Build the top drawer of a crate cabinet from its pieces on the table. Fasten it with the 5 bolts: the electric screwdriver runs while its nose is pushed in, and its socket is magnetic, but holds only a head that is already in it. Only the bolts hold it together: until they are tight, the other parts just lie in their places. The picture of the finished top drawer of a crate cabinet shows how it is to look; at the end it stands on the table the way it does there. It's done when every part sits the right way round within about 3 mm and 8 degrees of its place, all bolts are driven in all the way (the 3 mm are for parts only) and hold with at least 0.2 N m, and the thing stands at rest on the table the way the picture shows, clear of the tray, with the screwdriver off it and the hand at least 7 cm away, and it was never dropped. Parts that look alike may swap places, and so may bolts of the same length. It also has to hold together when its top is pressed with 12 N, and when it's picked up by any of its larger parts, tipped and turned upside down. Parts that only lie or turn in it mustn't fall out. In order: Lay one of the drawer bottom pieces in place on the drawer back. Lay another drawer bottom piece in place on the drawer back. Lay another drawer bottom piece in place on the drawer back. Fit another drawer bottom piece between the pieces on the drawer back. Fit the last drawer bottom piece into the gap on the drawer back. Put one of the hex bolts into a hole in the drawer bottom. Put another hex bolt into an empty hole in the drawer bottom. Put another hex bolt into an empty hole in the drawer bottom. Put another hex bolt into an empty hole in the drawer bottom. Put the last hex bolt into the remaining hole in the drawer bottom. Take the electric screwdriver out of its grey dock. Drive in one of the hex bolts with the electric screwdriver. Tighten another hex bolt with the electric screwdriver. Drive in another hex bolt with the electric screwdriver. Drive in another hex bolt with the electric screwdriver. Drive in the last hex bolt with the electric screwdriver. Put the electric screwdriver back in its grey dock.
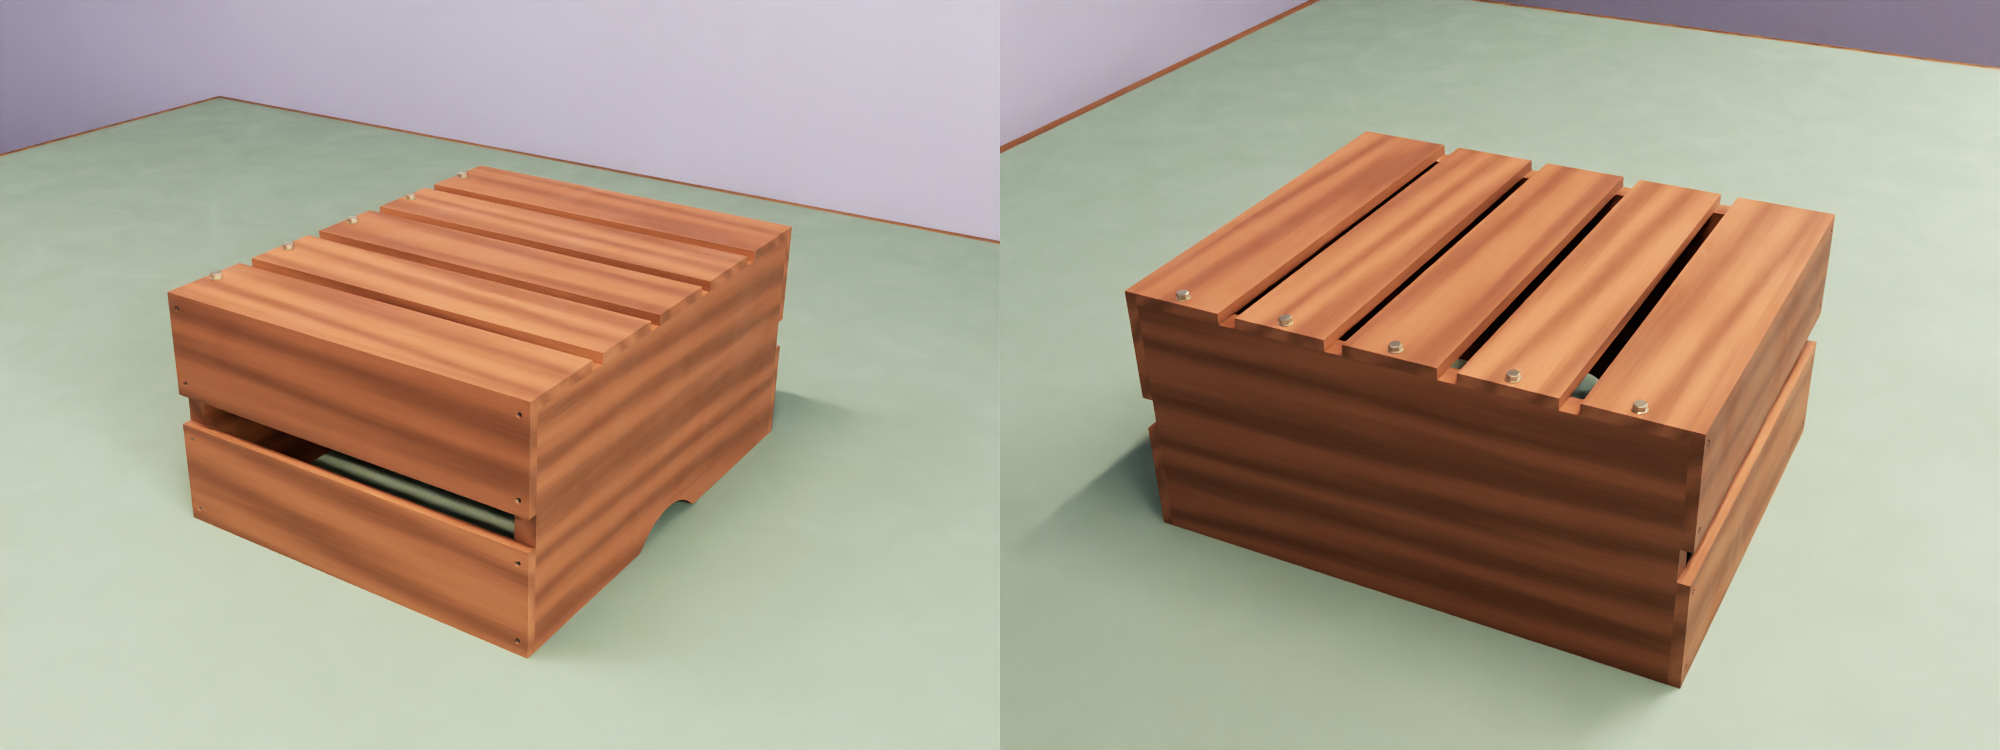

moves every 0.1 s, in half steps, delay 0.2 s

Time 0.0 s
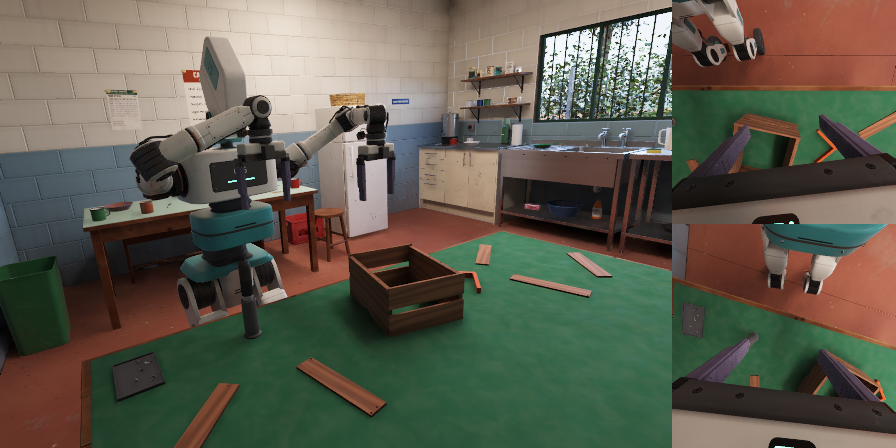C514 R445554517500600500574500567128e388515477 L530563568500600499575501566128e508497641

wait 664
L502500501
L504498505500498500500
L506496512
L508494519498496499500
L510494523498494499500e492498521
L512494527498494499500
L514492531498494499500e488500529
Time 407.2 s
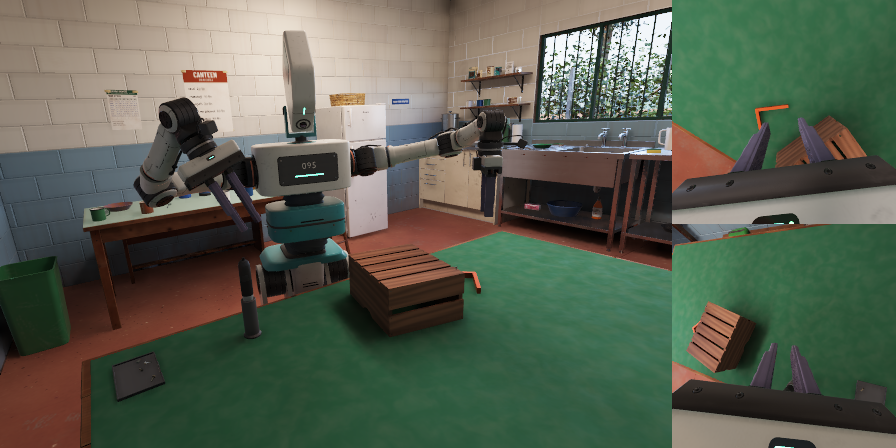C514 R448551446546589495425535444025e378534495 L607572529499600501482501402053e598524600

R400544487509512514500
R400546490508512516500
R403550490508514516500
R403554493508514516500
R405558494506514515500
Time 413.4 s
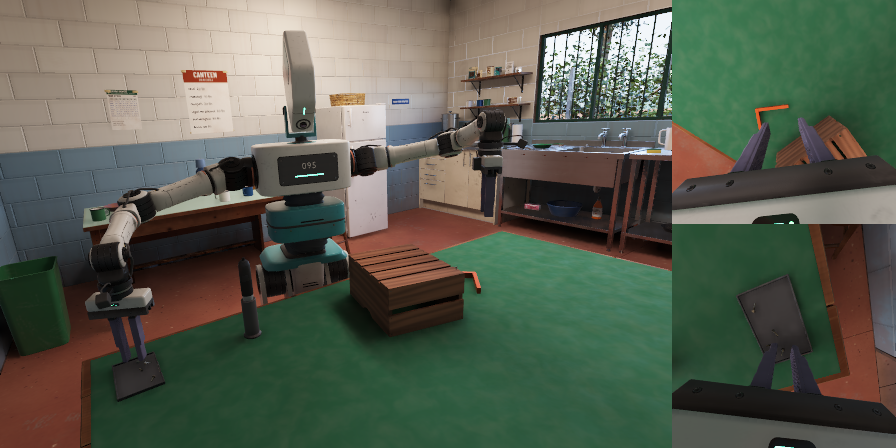C514 R369631449500600505401500489025e350550517 L607572529500600501482501402053e598524600

R501510498500508500500
R500514500500508500500
R500514500500506500500
R500512500
R500508500
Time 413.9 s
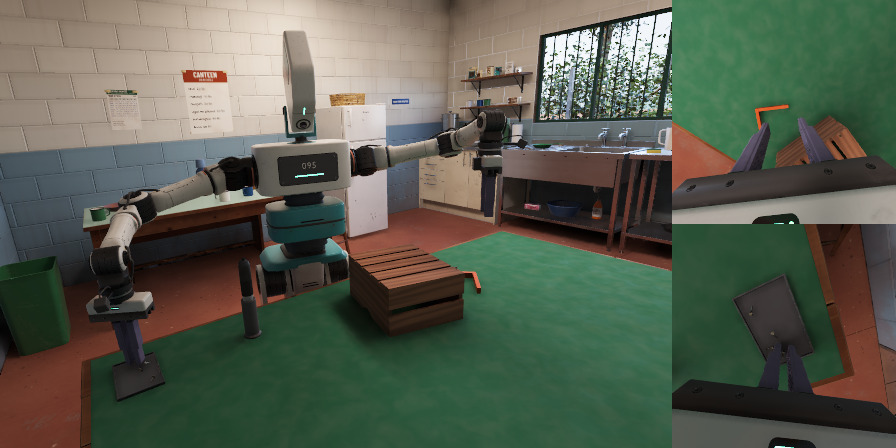C514 R370633449500600505400500495012e351551516 L607572529500600501482501402053e598524600

R500506500
hold
hold
R500502500500500500488
hold
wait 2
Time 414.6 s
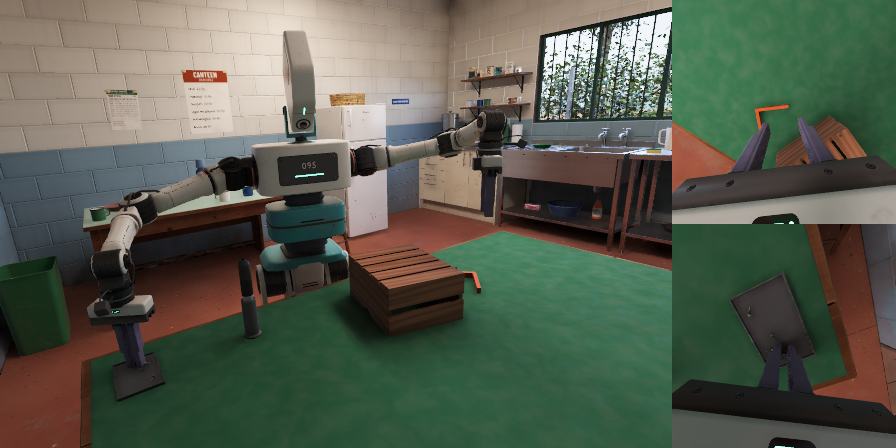C514 R370635449500600505400500496012e351552516 L607572529500600501482501402053e598524600

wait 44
R500500500
R500484500
R501458498
R507430490500496497500
R513410482502492494500
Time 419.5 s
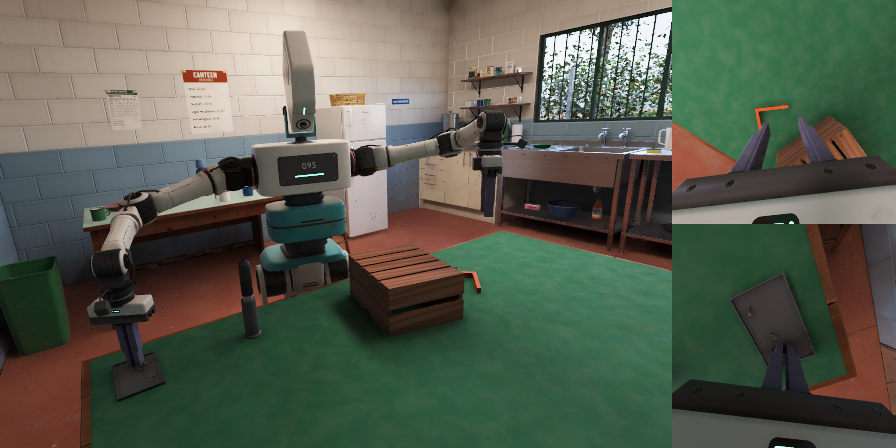C514 R370634449500600505400500495006e351551516 L607572528500600501482501402053e598524600

R523402480504488491500
R536402479503484490500
R545406484503484490500
R551408488504484488500e524474471
R560412493502482487500 Le500502500
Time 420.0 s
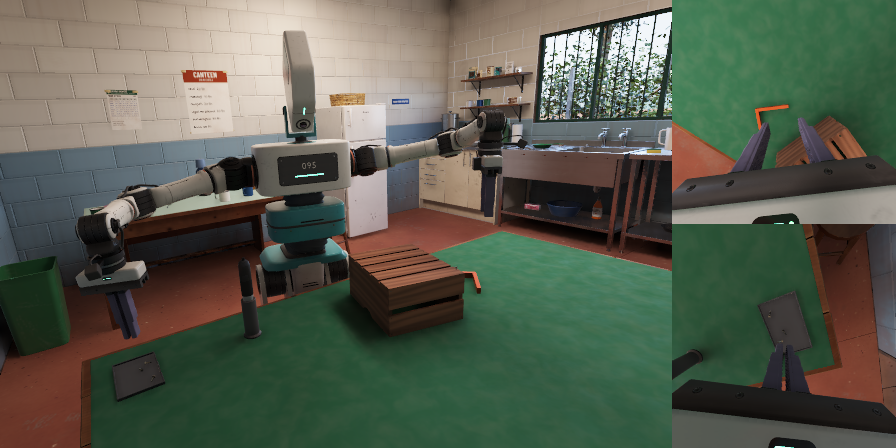C514 R375610445506600507401507487006e353546513 L607572528500600501482501402053e598524600

R566414495501482486500e530478473
R574420498501482486500 Le502494501
R576432502504482485500e533482472
R582430504502480484500e528466476 Le498506499
R585428506499480484500e526460482
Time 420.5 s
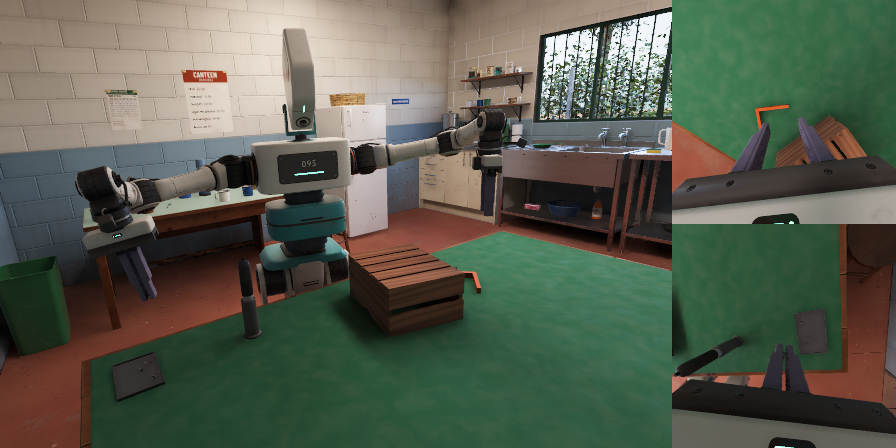C514 R390588443516598510406518473006e361540505 L607571529500600501482501402053e599523600

R589436511498480483500e525460484 Le500496500
R590444513499480482500
R593444512499482482500e530476483
R595444516499482482500e531470486
R597452520498482483500
